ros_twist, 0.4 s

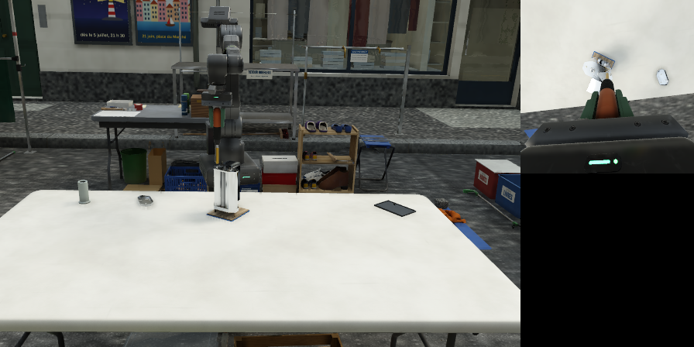R 500 -136 1135, -2 0 -100, -27 -96 0, 30. Base. Camera 2268 -432 1518, -92 25 -31, 25 97 2

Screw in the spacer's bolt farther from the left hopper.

twist: {linear: {x: 0.007, y: -0.001, z: -0.002}, angular: {x: 0.00, y: 0.00, z: 0.00}}
gripper: {position: 0.000}
cmd_vel: {linear: {x: 0.000, y: 0.000}, angular: {z: 0.000}}
